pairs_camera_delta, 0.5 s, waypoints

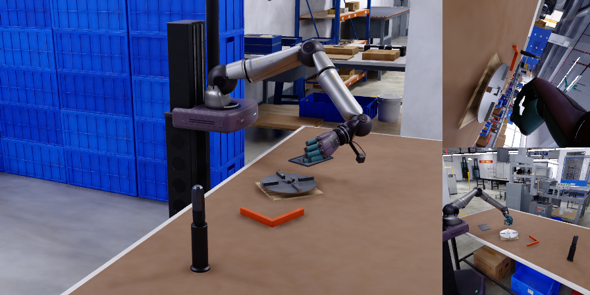R 261 39 1912, -89 34 32, -23 26 -94, 0, tips 18 39 106, 19 52 108, 7 43 71, -10 40 63, -21 40 56. Base. Camera 682, -1 -96 -29

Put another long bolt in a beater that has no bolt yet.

position x=-8 y=+36 z=-7 rotation rx=+1.5 ry=-2.9 rz=+2.5 grip=+1 thumb thumb_x=+0 thumb_y=+2 thumb_z=-1 index index_x=+0 index_y=-2 index_z=+0 middle middle_x=+0 middle_y=+0 middle_z=+1 ring ring_x=+0 ring_y=+0 ring_z=+0 little little_x=+0 little_y=+0 little_z=+0 | base forward=+0 left=+0 turn_left=+0.0
